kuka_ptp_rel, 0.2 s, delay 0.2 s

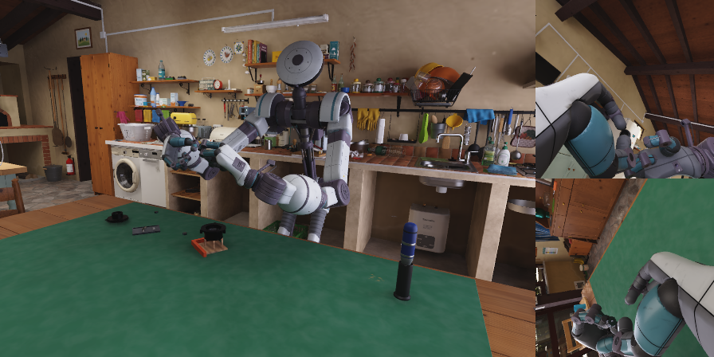R joints 70 23 -22 85 77 -69 92, 880 -47 386, 1 100 0, 71 -1 -71, 12, tips 24 35 133, 26 81 135, 9 54 93. L joints 64 12 -18 70 130 -46 -38, 885 -4 391, -1 -100 0, -71 0 -70, 3, tips 24 -41 134, 27 -73 136, 8 -56 79. Torso joints 480. Base. Camera 1669 665 531, -86 -46 -21, -48 88 2

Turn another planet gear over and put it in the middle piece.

R: PTP_REL {A1 0.28, A2 -0.86, A3 -0.64, A4 0.07, A5 -0.94, A6 0.42, A7 0.82}
L: GRIP(0.0)
